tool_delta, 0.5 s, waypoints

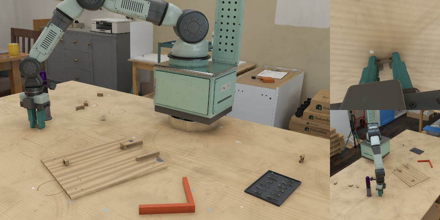R -469 472 1168, 0 100 0, -96 0 29, 25. Camera 485, 1 33 95, 100 -2 0

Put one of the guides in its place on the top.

R490467450500500500494
